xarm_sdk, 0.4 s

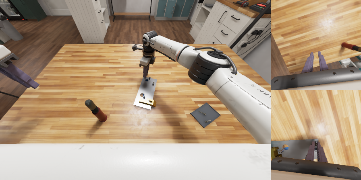R 618 -75 49, 1 0 -100, 88 -47 1, 11. L 381 442 232, 0 0 -100, -14 -99 0, 20. Base. Head 0 55. Camera 143 0 532, 57 0 -82, 0 -100 0
right.set_servo_cartesian([617.5, -74.6, 48.9, 179.6, -0.1, 62.0])
right.set_gripper_position(72)
left.set_servo_cartesian([381.0, 441.9, 232.1, 180.0, 0.1, -8.1])
left.set_gripper_position(135)
base.move(0.0, 0.0, 0.0)
head.move(0.0, 55.0)

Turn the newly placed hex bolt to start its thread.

right.set_servo_cartesian([616.5, -74.6, 51.9, 179.6, -0.1, 62.0])
right.set_gripper_position(172)
left.set_servo_cartesian([380.5, 441.9, 232.1, 180.0, 0.1, -8.1])
base.move(-0.2, 0.0, 0.0)
